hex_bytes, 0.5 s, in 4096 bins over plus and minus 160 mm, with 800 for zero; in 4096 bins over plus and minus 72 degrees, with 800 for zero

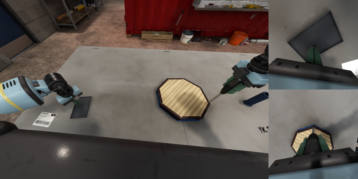R 463 348 262, 0 100 0, -8 0 -100, 36. L -362 524 270, -1 100 0, -68 0 -74, 2. Base. Head 5 54. Camera 539, 0 81 59, 100 0 0

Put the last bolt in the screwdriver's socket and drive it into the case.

8037FB85A800800800FFF800800800800800800FF3800800800800800
